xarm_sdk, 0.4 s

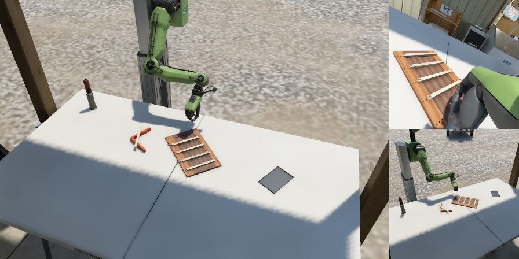R 363 -526 84, 8 -12 -99, -30 -95 9, 0, tips 17 39 106, 19 52 108, 7 43 68, -10 41 60. Base. Camera 821 -1827 1197, -25 72 -65, 95 33 -1
arm.set_servo_cartesian([363.4, -526.1, 83.7, 175.0, -6.5, -17.0])
arm.set_gripper_position(0)
arm.move_thumb(17.2, 39.4, 106.5)
arm.move_index(19.2, 52.1, 108.1)
arm.move_middle(6.7, 43.3, 68.4)
arm.move_ring(-10.2, 41.2, 60.3)
base.move(0.0, 0.0, 0.0)

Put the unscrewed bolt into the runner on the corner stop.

arm.set_servo_cartesian([385.1, -523.5, 100.9, 173.7, -1.7, -0.1])
arm.move_thumb(17.2, 41.2, 106.1)
arm.move_index(19.8, 49.2, 106.1)
arm.move_middle(6.7, 43.3, 68.9)
arm.move_ring(-10.3, 41.3, 60.2)
